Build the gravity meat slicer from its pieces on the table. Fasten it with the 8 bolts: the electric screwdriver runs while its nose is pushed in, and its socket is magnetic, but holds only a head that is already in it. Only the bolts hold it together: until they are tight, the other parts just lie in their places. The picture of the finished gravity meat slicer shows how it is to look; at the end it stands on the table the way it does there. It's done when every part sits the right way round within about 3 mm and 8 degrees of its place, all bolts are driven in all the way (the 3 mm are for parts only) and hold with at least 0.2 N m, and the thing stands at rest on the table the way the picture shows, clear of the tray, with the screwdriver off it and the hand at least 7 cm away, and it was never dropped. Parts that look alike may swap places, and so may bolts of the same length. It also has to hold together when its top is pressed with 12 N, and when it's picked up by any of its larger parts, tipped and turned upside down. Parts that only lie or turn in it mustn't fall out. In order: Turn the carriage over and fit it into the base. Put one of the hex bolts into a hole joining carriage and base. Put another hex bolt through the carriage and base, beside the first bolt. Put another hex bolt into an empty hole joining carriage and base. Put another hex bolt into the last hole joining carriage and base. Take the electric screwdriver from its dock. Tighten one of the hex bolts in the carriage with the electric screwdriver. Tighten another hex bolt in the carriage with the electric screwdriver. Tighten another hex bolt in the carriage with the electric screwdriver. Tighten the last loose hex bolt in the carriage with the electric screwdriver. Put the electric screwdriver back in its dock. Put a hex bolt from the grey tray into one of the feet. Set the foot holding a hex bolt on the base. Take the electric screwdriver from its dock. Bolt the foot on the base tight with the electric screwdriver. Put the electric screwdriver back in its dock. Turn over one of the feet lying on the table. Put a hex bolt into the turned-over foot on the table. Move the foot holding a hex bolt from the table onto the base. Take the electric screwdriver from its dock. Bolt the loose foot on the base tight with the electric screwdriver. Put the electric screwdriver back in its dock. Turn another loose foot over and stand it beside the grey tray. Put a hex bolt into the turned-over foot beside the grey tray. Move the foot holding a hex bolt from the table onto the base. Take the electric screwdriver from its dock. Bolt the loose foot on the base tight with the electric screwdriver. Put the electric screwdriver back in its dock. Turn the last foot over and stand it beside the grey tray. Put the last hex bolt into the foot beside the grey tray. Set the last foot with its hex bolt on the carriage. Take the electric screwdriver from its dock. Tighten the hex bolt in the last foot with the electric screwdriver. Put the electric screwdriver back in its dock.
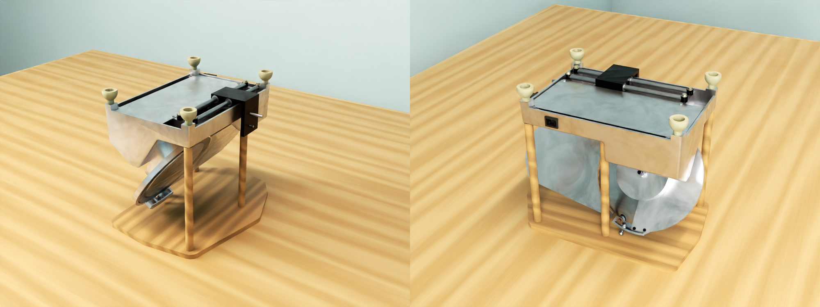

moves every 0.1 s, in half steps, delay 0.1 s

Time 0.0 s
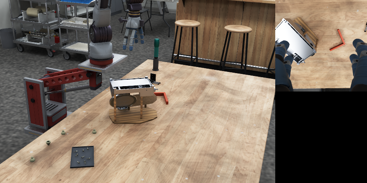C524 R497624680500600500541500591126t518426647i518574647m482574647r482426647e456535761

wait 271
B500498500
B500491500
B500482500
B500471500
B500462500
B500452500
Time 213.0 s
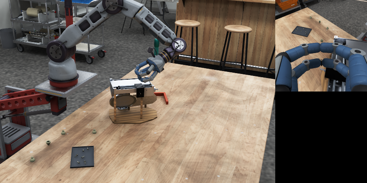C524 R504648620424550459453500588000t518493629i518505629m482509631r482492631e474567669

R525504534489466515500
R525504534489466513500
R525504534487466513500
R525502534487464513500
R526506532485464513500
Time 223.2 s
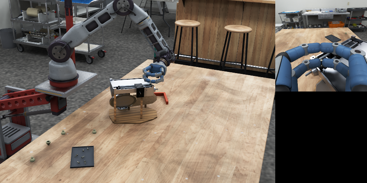C524 R518657637460517410409500541000t518493629i518505629m482509631r482492631e483574693

hold
hold
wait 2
R500500500500500502500
hold
R500504500
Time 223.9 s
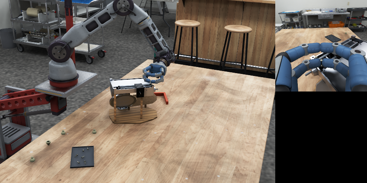C524 R518657637459517410409500541000t518493629i518505629m482509631r482492631e483574693

hold
hold
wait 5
Ri500493496
Rt500502498i500496497m500492495r500507495
Rt500498500i500503500m500498498r500501498
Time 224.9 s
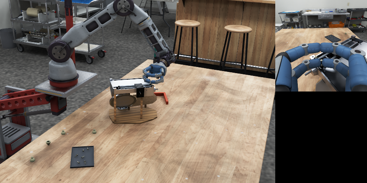C524 R518657637459516410409500541000t518493629i518505629m482509631r482492631e483574693

Rt500494501i500508501m500503499r500496499
Ri500508502m500504500r500495500
Rt500496501m500505500
Rm500503501
Rr500499500
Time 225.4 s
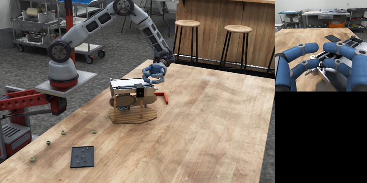C524 R518657637459516410409500541008t518488630i518512630m482512630r482488630e483574693

hold
hold
hold
hold
hold
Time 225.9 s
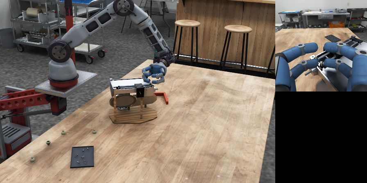C524 R518657637459516410409500541010t518487630i518513631m482513631r482487630e483574693

hold
hold
hold
hold
hold
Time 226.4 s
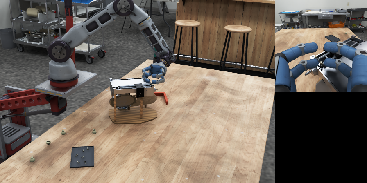C524 R518657637459516410409500541010t518487630i518513631m482513631r482487630e483574693

hold
hold
hold
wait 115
R500496500
R500492500
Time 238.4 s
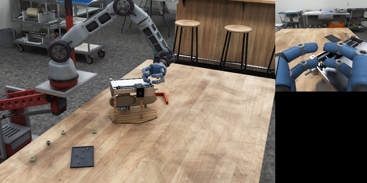C524 R518657637459516410409499541010t518487630i518513631m482513631r482487630e483574693

R500486500
R498484500500500498500
R496478498500502496500
R495478492501506492500t500497500i500503500m500502500r500498500
R490480479499512484500t500494500i500506500m500506500r500494500
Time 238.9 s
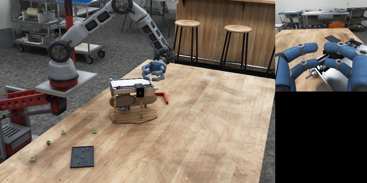C524 R518653637459517410409501542010t518487630i518513631m482513631r482487630e481572693

R481482466498518474500
R470486453499526464500m500504500
R462488443497532458500
R459490435496538452500
R459490433492540451500
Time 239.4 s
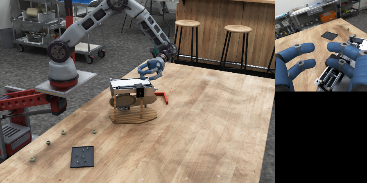C524 R510649625446531422427529562022t518481630i518519631m482519631r482481630e475565683

R459492433492542451500
R461494435490544453500
R461494435488544453500
R461494437487546457500
R461494439487546457500
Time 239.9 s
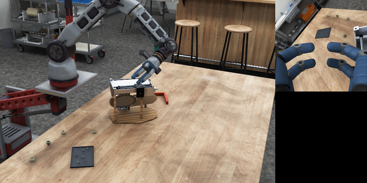C524 R499648608437550441473558577022t518481630i518519631m482519631r482481630e467560669

R459496439485548459500
R459498439483548461500
R461498437483550463500
R461496439483552465500
R461496439483552465500
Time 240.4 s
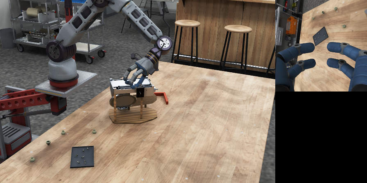C524 R490648595435564459522568570022t518481630i518519631m482519631r482481630e461558660

R461498441481552466500
R462500443480552468500
R464504445480554470500
R464506445482554473500
R468516447482554473500
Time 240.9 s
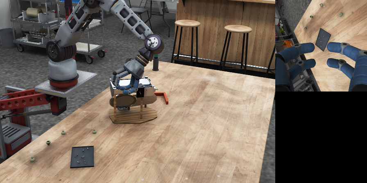C524 R481649581440577477568564537022t518481630i518519631m482519631r482481630e453558649

R470524451482556474500
R469530455480558474500
R469534457480558476500
R469538457482558476500
R471540458482558476500
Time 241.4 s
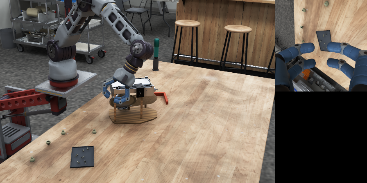C524 R474656569450586491587549487022t518481630i518519631m482519631r482481630e448560639

R473540458482560478500
R473542460482562478500
R471544460483562481500
R469542461483560481500
R473544460483560481500
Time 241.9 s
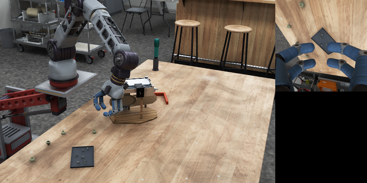C524 R466668558467594501570525433022t518481630i518519631m482519631r482481630e441565627

R471542462485562481500
R473542460485562483500
R473542462485560485500
R475542462487560485500
R473540464487560483500
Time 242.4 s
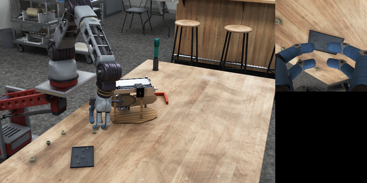C524 R460679548482598503527508404022t518481630i518519631m482519631r482481630e434569619

R473542464487562483500
R473542466487562485500
R473542464489562485500
R473542464489562483500
R473544466489562483500
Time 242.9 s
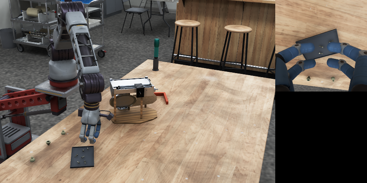C524 R454688539495600500478498402022t518481630i518519631m482519631r482481630e429573614

R473546466491562483500
R475544466491562485500
R475540466491558485500
R478532472493550487500
R482528478495538490500
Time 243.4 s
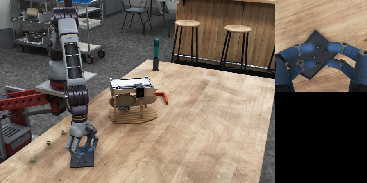C524 R447700530507599491429499430022t518481630i518519631m482519631r482481630e422579607

R491518485494526494500
R495510492496516496500
hold
R498502500
hold
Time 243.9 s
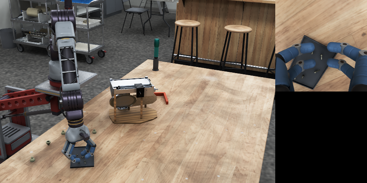C524 R446702528509599488420500440022t518481630i518519631m482519631r482481630e421580606

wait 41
Rt500502500i500498500m500498500r500501500
R500504500t500506500i500495500m500495500r500505500
R500508498502500498500i500495500m500495500
R500516498502500496500i500495500m500495500r500505500
R500522498502500494500t500499500i500498499m500498499r500501500
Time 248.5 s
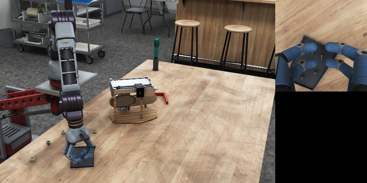C524 R446704528510599489420502440012t518487630i518514631m482514631r482485630e420582605

R500524500502500494500t500501498i500495497m500495497r500504498
R500522500502500496500t500504497i500492495m500492495r500508496
R500518500502500498500t500506497i500490495m500490495r500510495
R500514500t500505498
R498508500t500498503i500505504m500505504r500496504
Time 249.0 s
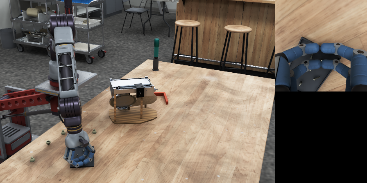C524 R446709528513599491420505440000t518491627i518505626m482506626r482493627e420585603

hold
R500502500i500507504r500495503
hold
hold
Rm500501500
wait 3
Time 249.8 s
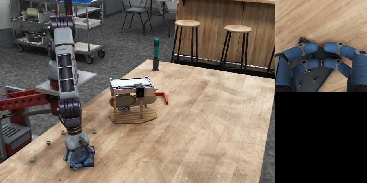C524 R446710528513599491420505440009t518488631i518512630m482512631r482488630e420586602

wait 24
R500500498
R502500498
hold
hold
hold
hold
hold
hold
hold
hold
hold
hold
hold
hold
Rt500501500m500499500
Rt500505500i500496500m500496500r500504500
Rt500505500i500495500m500495500r500505500
Rt500505500m500495500
Rt500504500i500495500m500495500r500505500
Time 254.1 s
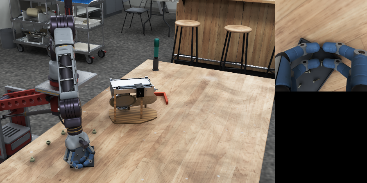C524 R446710527513599491420505440002t518491631i518510631m482510631r482490630e420586602

Rt500500499i500499499m500498499r500502499
Rt500501498i500496498m500495497r500505497
Rt500503496i500493495m500492494r500508494
Rt500505496i500491494m500490493r500511493
hold
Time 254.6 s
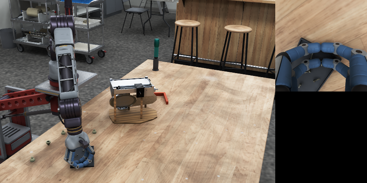C524 R446710527513599491420505440000t518493630i518506630m482509631r482491631e420586602

hold
Ri500493496
hold
R500496500
R500488500
R500480500
R500474498
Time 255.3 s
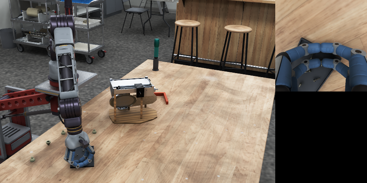C524 R446709527513599491420505440000t518494629i518505629m482508631r482491631e420585603

R500476498
R500480500
hold
R500496500
hold
